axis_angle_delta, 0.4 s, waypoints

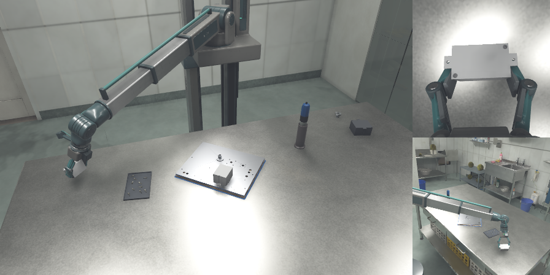R 638 -749 56, -21 -34 -92, -77 63 -6, 65. Base. Camera 1682 -464 831, -80 19 -57, 25 97 -4

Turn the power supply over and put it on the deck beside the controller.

position: -0.2 -0.3 0.7; rotation: 0.67 -0.69 -0.26 19.8; gripper: 5.7
